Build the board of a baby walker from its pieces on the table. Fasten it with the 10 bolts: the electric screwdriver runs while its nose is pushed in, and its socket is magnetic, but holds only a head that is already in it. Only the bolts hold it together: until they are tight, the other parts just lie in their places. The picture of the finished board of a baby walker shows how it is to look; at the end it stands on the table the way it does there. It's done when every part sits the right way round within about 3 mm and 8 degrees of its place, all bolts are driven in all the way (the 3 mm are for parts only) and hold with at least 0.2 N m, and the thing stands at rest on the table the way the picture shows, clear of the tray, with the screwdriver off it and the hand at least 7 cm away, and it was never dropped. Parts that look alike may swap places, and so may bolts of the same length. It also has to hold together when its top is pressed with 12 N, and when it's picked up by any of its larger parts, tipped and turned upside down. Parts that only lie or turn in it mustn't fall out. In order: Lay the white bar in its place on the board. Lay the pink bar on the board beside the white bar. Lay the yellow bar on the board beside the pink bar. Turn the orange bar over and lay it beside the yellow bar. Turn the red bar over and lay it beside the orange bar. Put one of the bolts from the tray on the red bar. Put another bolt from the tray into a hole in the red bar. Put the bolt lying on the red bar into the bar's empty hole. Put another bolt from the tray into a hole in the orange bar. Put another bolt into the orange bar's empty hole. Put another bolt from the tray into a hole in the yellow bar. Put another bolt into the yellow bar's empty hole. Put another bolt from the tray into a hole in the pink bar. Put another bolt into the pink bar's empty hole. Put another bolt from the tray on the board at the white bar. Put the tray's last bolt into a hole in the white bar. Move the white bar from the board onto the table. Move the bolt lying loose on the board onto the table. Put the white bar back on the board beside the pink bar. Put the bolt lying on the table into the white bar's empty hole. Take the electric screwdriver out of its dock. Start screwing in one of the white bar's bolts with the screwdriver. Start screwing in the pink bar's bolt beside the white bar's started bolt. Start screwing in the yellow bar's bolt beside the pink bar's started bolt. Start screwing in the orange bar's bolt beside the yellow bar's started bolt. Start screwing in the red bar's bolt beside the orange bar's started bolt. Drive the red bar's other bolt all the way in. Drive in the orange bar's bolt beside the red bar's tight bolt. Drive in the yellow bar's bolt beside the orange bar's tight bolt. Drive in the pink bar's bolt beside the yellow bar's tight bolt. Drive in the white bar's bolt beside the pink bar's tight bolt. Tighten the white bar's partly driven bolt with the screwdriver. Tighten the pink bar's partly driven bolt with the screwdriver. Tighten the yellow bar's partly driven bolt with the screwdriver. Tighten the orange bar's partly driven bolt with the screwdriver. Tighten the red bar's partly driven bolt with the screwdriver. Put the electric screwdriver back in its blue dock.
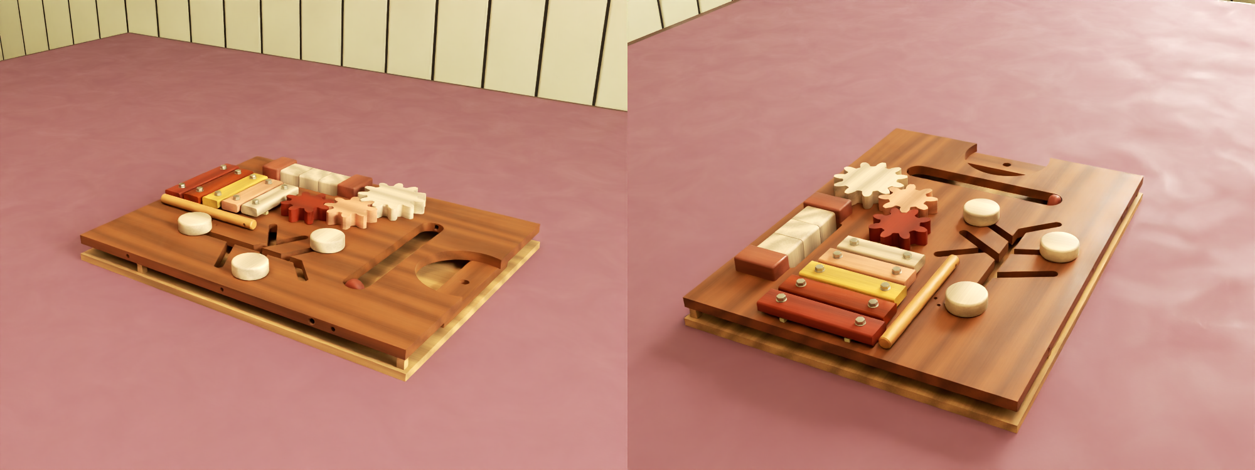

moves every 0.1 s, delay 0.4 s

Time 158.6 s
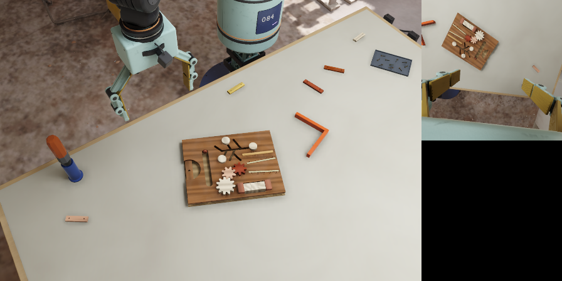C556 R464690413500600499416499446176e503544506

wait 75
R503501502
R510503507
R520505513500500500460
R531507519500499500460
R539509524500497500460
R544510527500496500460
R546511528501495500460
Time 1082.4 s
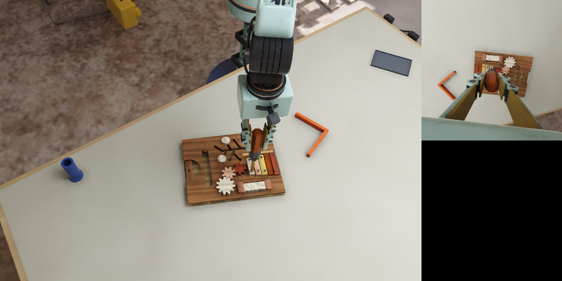C556 R531722402500600500401500490033e539544473

hold
hold
hold
hold
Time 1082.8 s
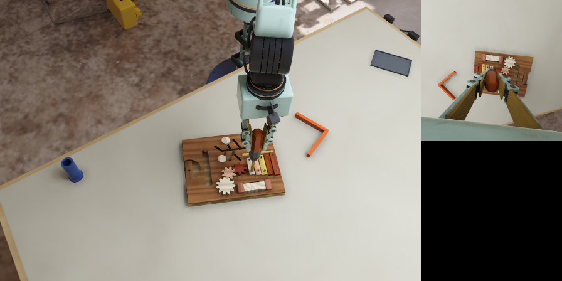C556 R531722402500600500401500490033e539544473

hold
hold
hold
hold
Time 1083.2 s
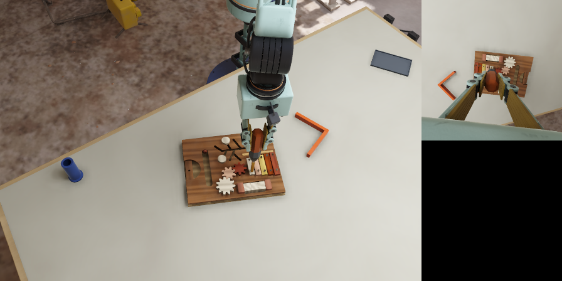C556 R531722402500600500401500490033e539544473

hold
hold
hold
hold
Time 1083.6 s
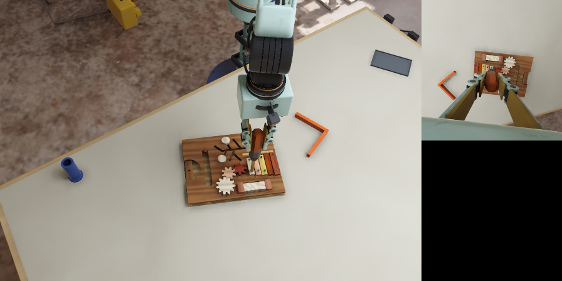C556 R531722402500600500401500490033e539544473

hold
hold
hold
hold
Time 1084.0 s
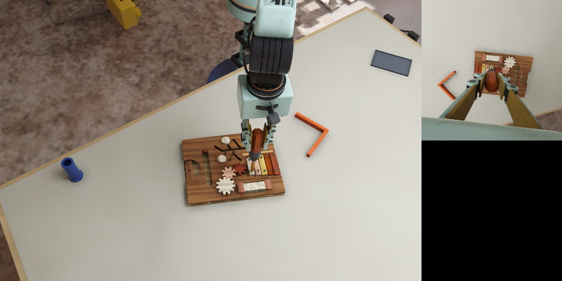C556 R531722402500600500401500490033e539544473

hold
hold
hold
hold
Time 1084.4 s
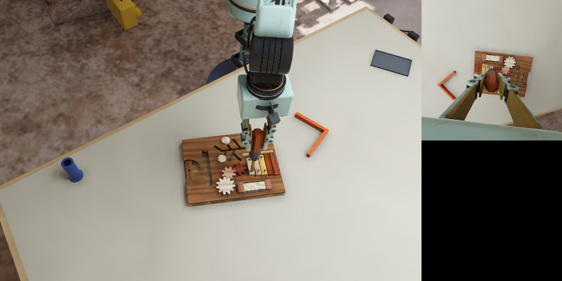C556 R531722402500600500401500490033e539544473

hold
hold
hold
hold
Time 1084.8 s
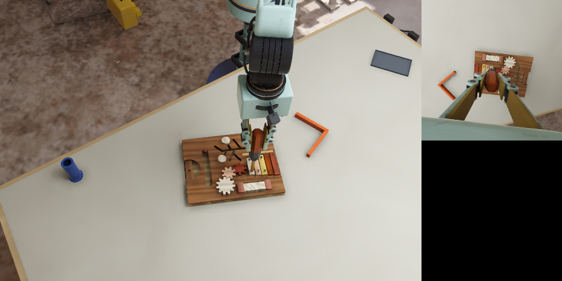C556 R531722402500600500401500490033e539544473

hold
hold
hold
hold
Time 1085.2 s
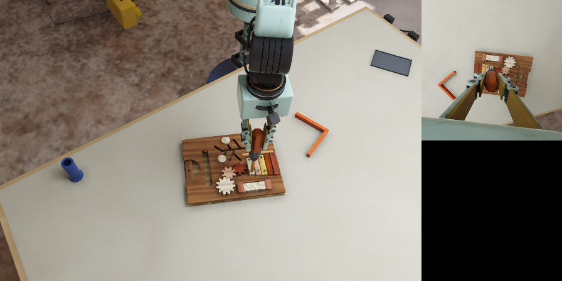C556 R531722402500600500401500490033e539544473

hold
hold
hold
hold
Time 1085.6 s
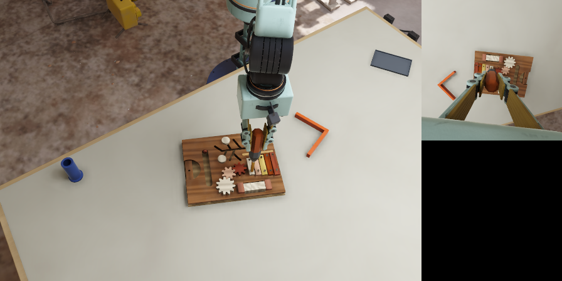C556 R531722402500600500401500490033e539544473

hold
hold
hold
hold
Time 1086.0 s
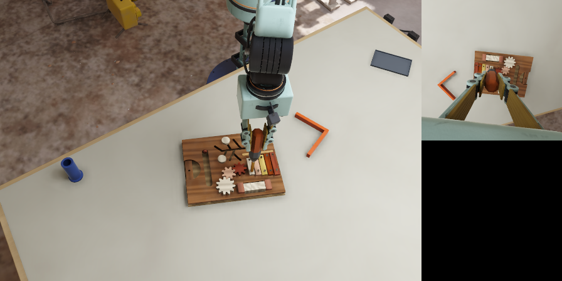C556 R531722402500600500401500490033e539544473

hold
hold
hold
hold
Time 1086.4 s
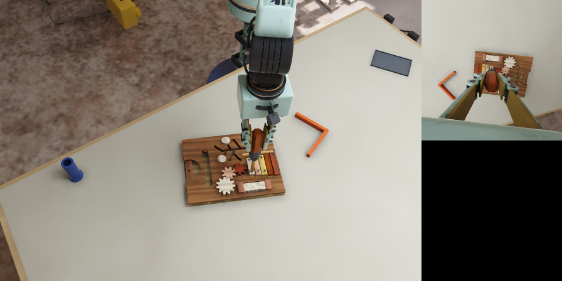C556 R531722402500600500401500490033e539544473

hold
hold
hold
hold
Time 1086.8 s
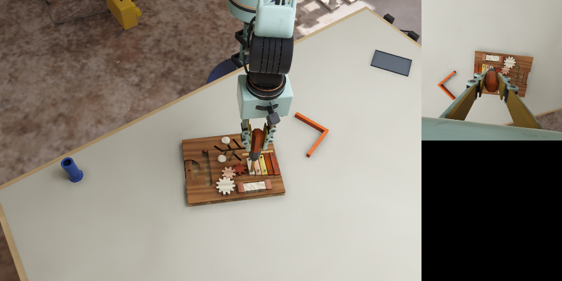C556 R531722402500600500401500490033e539544473

hold
hold
hold
hold
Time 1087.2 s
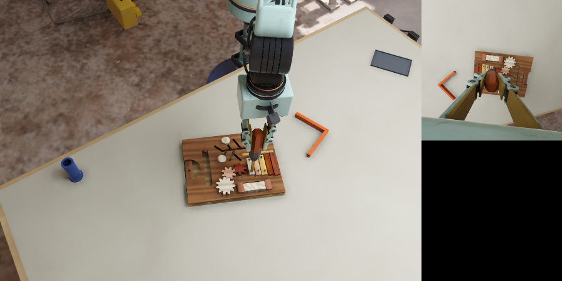C556 R531722402500600500401500490033e539544473

hold
hold
hold
hold
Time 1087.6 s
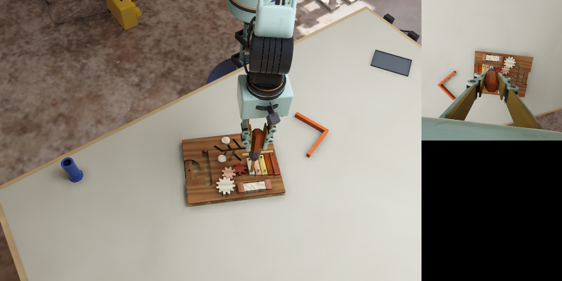C556 R531722402500600500401500490033e539544473

hold
hold
hold
hold
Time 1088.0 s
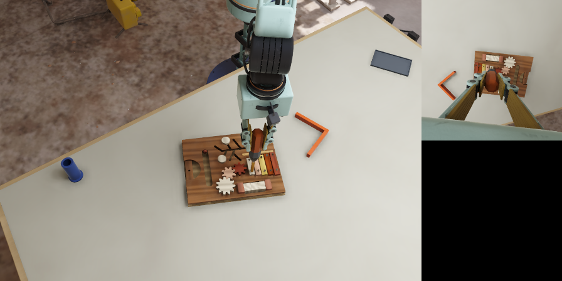C556 R531722402500600500401500490033e539544473

hold
hold
hold
hold
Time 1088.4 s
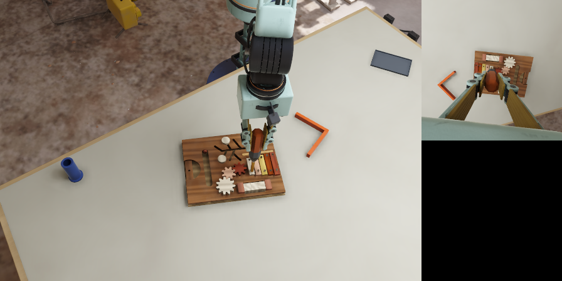C556 R531722402500600500401500490033e539544473

hold
hold
hold
hold
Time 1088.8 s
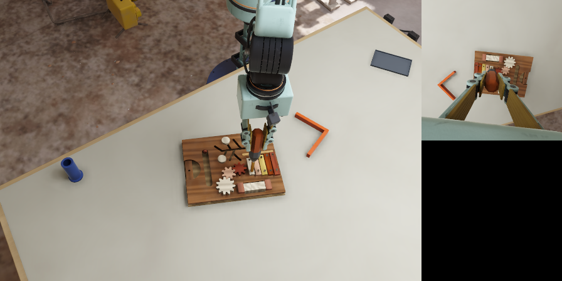C556 R531722402500600500401500490033e539544473

hold
hold
hold
hold
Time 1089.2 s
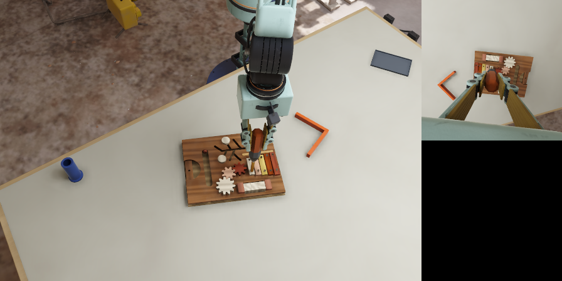C556 R531722402500600500401500490033e539544473

hold
hold
hold
hold
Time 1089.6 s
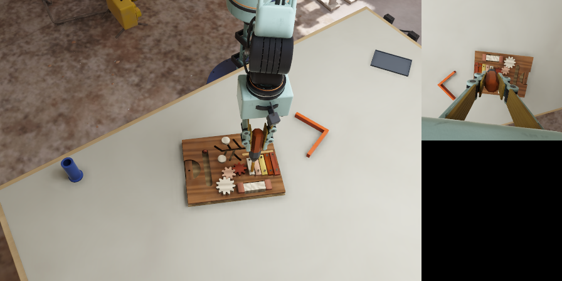C556 R531722402500600500401500490033e539544473

hold
hold
hold
hold
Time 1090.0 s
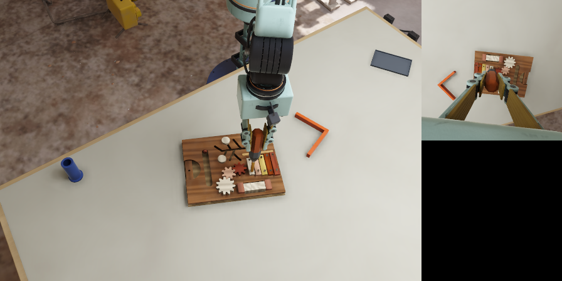C556 R531722402500600500401500490033e539544473

hold
hold
hold
hold
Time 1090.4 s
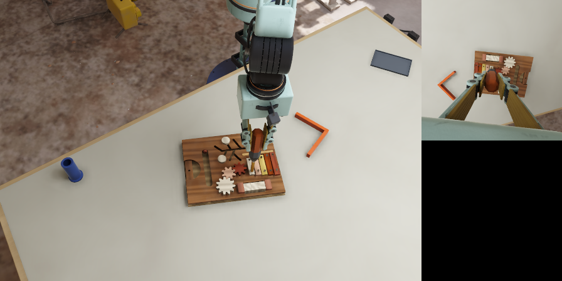C556 R531722402500600500401500490033e539544473

hold
hold
hold
hold
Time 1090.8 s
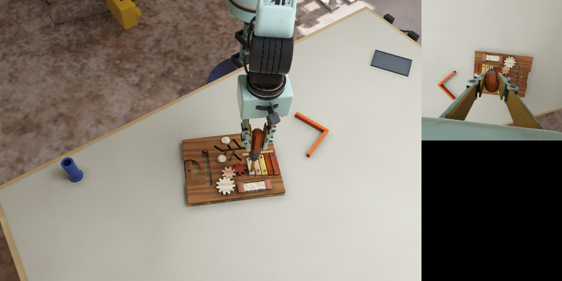C556 R531722402500600500401500490033e539544473

hold
hold
hold
hold
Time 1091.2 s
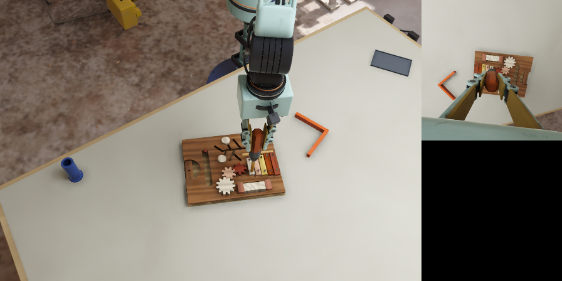C556 R531722402500600500401500490033e539544473

hold
hold
hold
hold
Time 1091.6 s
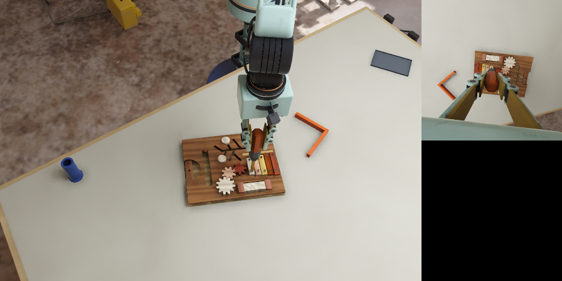C556 R531722402500600500401500490033e539544473

hold
hold
hold
hold
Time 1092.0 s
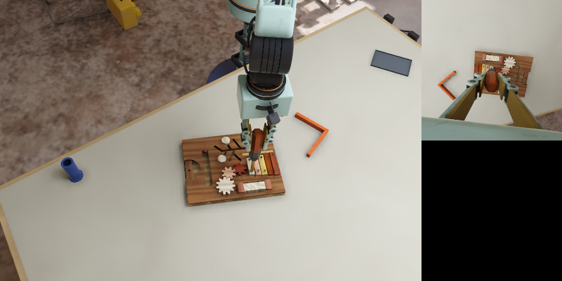C556 R531722402500600500401500490033e539544473

hold
hold
hold
hold
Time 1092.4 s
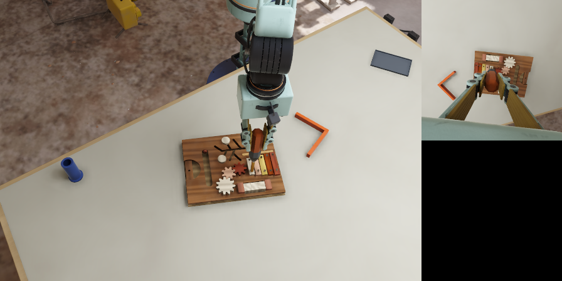C556 R531722402500600500401500490033e539544473

hold
hold
hold
hold
